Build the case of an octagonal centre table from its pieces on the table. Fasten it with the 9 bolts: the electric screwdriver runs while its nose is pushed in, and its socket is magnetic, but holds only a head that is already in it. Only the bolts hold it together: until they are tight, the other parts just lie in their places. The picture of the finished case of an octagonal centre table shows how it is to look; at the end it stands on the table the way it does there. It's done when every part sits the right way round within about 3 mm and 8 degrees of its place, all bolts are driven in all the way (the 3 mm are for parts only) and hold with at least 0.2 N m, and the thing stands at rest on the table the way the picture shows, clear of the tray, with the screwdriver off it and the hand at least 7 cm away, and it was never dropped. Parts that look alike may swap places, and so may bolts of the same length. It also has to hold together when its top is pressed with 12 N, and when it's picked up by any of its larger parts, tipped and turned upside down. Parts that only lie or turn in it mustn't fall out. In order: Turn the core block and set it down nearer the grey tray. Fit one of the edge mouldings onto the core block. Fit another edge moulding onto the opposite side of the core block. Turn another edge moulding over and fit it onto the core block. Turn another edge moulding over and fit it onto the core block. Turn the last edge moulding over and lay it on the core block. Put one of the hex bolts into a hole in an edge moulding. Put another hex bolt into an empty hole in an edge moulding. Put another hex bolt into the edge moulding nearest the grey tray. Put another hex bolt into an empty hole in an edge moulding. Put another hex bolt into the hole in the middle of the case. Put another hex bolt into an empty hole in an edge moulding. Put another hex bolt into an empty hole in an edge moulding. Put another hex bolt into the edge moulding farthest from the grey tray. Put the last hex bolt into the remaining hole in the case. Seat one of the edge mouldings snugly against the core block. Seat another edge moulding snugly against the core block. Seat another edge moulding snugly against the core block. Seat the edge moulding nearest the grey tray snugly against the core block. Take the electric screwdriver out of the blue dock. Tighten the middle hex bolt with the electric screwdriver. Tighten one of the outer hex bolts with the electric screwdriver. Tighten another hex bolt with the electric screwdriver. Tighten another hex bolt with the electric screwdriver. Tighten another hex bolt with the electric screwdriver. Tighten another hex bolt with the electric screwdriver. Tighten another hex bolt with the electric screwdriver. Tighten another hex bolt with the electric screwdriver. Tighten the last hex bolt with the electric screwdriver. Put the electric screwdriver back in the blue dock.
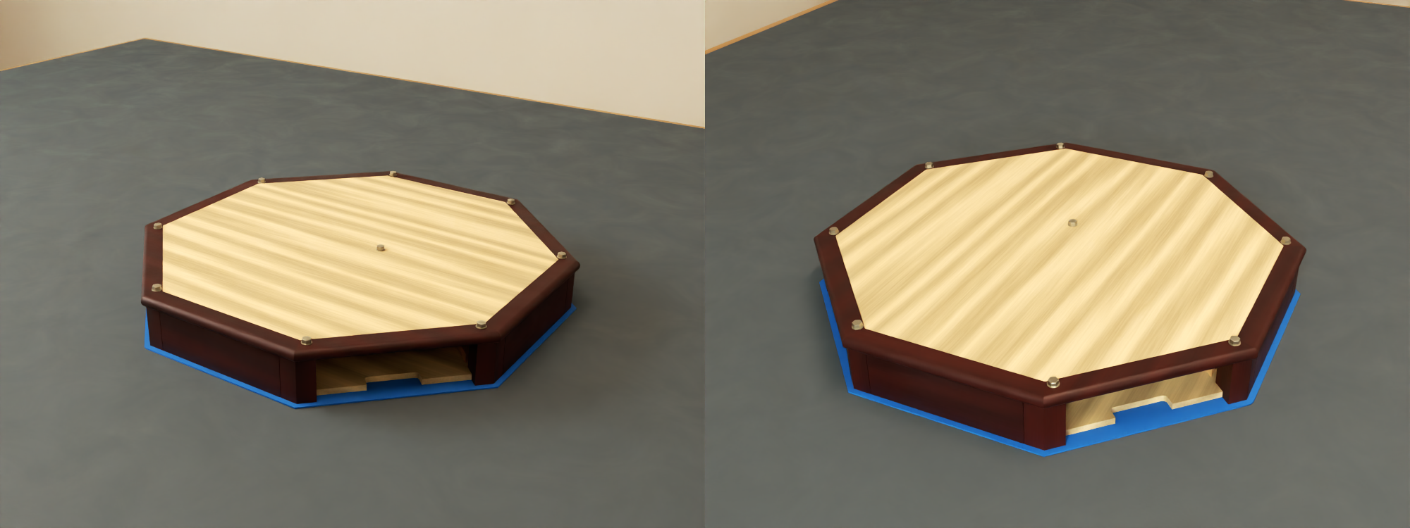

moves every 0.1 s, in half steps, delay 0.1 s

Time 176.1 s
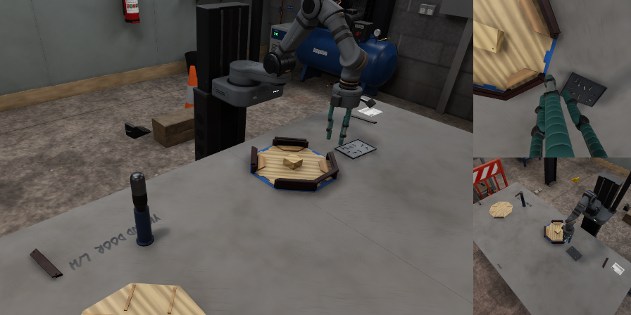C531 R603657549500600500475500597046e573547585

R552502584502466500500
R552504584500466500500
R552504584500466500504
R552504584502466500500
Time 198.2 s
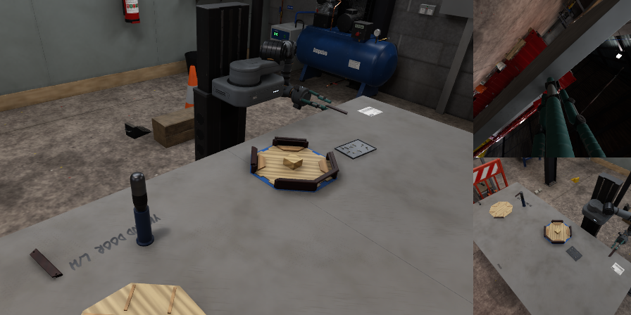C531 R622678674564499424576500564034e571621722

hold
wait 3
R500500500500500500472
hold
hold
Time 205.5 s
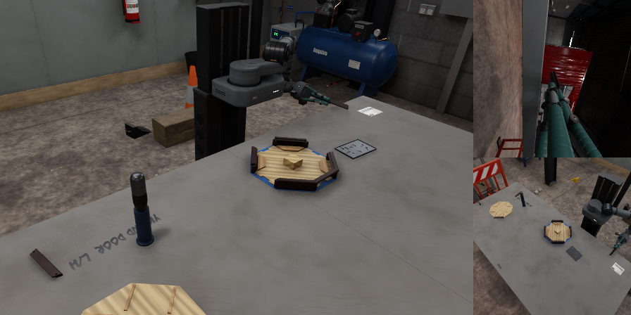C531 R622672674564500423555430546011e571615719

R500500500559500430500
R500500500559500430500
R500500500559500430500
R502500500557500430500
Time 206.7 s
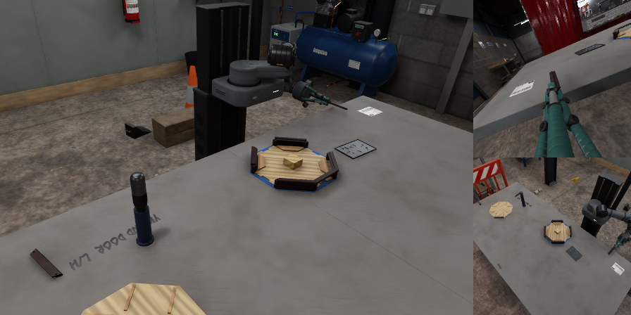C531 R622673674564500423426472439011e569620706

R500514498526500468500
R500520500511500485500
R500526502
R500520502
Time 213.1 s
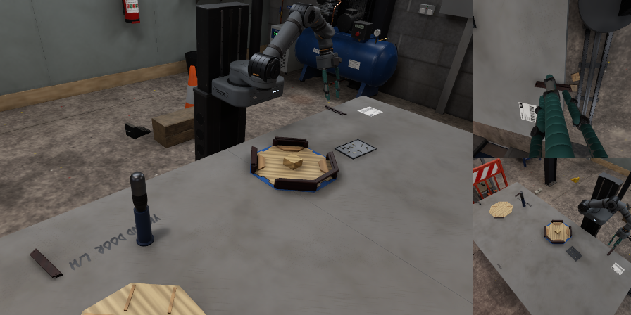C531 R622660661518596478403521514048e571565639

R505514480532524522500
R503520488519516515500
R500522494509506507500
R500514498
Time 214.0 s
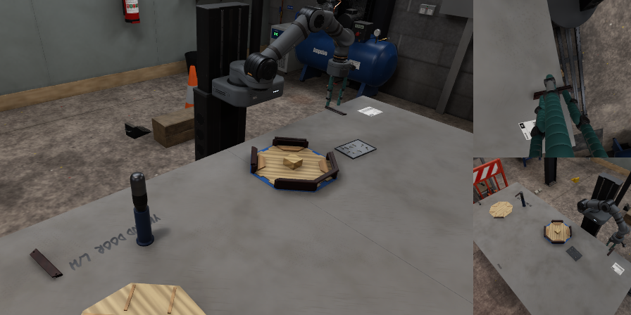C531 R623665656500600499406500534048e578567628

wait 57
R506506504
R517516513500502500500
R528526520
R534530524500502500500
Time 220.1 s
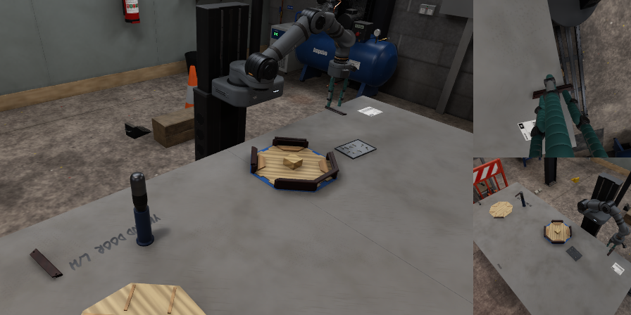C531 R626667658500600499406500535048e580568629

R532530522
R521528516
R511526509
R504522502
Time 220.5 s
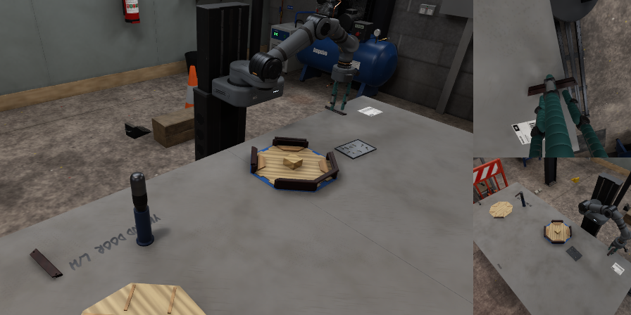C531 R631674662499600499406500535048e587575633

R502514500
R500508500
hold
hold
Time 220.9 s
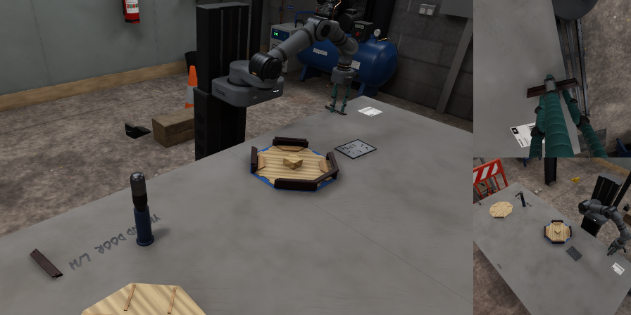C531 R632676662500600499407500535048e587577634

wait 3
R500504500500500500490
R500504500500500500490
R500504500502500500490
R500504500502500502490
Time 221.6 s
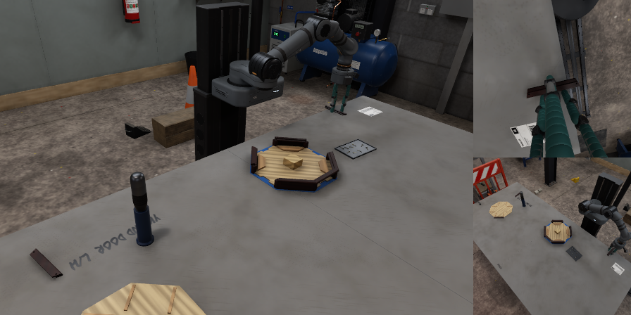C531 R631676663500600499406501535040e587577634

R502504496502502500484
hold
R502504498500500500500
hold
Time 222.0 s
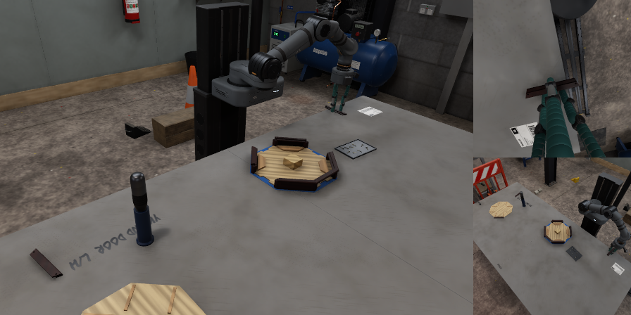C531 R631676663500600500407500536032e587577634

R502504498
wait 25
R502502498
R500484496
R497464492
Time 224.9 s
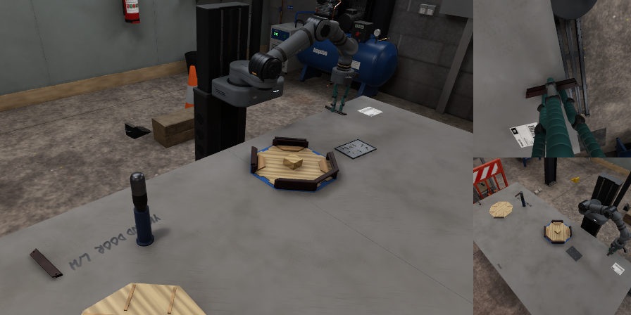C531 R631676662500600500407500536032e587577634

R493450488
R491448483
R488456471
R483464457e476478470
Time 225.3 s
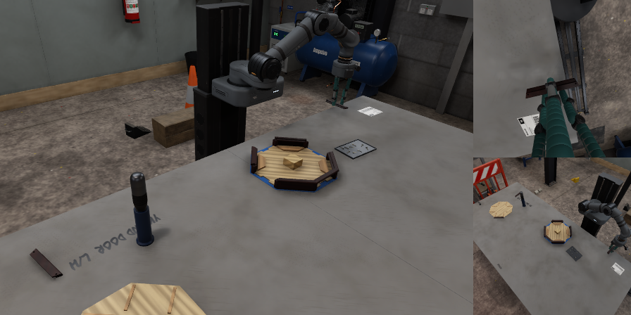C531 R630665659501600500407501536032e584570631

R475476438
R468486420
R465496410500498502500
R463500406
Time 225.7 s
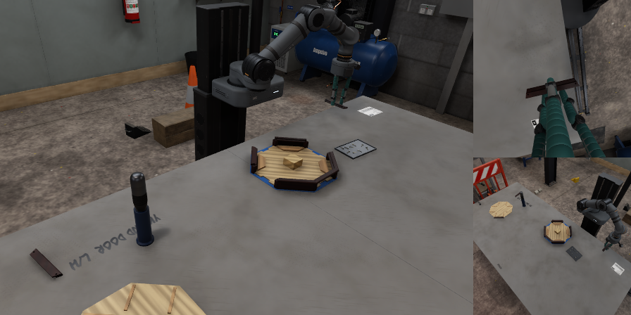C531 R624661644501600500406501535032e576564622

R463500406
R463500406
R463500408
R463500410
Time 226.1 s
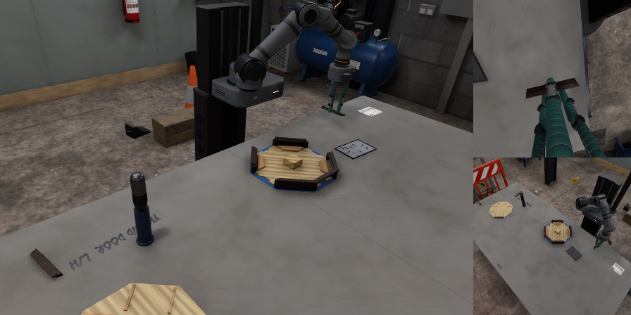C531 R616661624500600500406500535032e568559610

R463500408498498502500
R463500406
R463500406
R463500406
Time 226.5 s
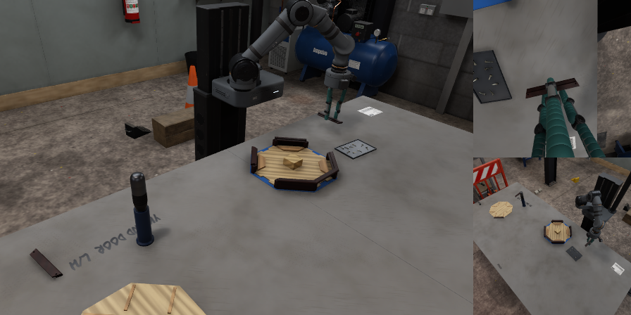C531 R608661604500600500406500534032e560556600

R463500408
R463500408
R463500406498498500500
R465500406
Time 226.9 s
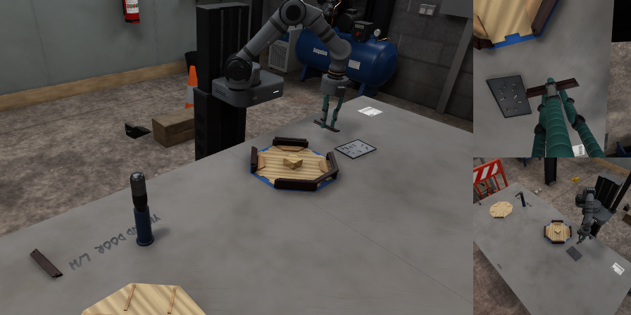C531 R600661583499600500406499533032e553554590

R465500406
R465500406500500500500
R468504418
R473510432e484514469
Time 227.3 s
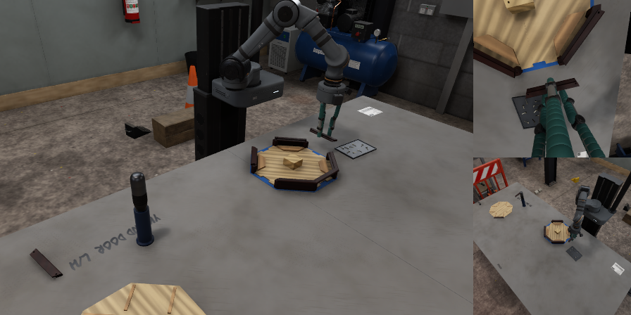C531 R592661563500600501405500533032e547553580

R483520459
R493526482
R498518496
hold
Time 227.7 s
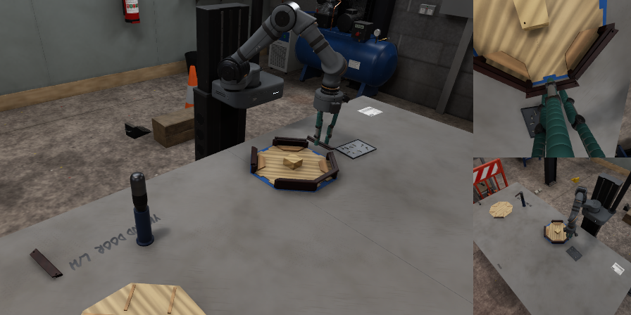C531 R589665556500600500405499533032e545556575

R500500500
hold
hold
hold
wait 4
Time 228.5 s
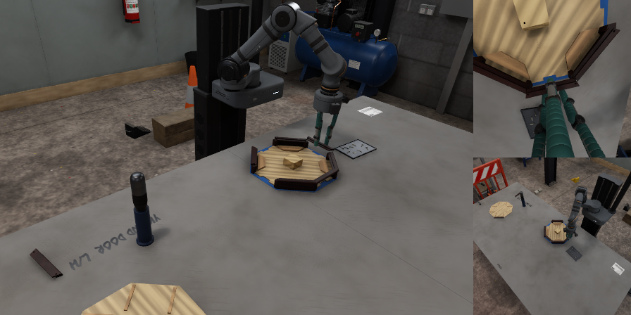C531 R589666556500600500405500533032e546557575

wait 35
R498506498500498500500
R496516496
R496514496
R498506496
R498502498
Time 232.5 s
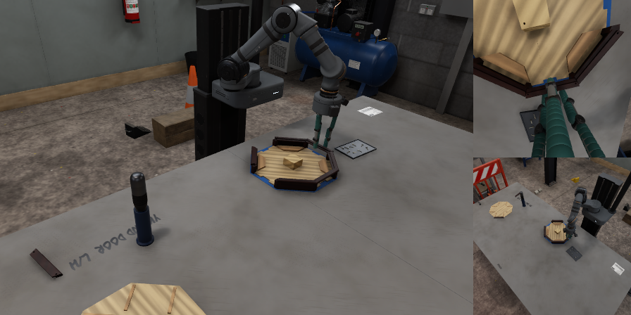C531 R588668555500600500405500532032e546558575

hold
hold
hold
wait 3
R500500500500500500515
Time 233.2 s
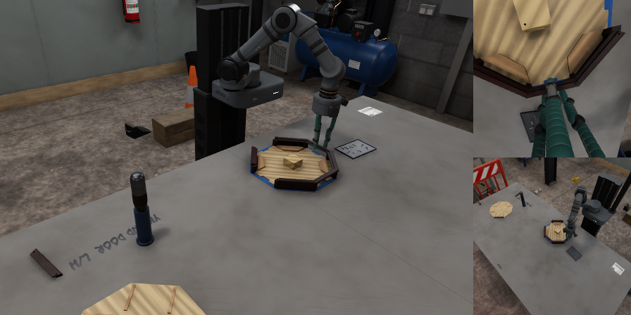C531 R588668555500600500405500532032e546558574

R500500500500500500506
hold
hold
hold
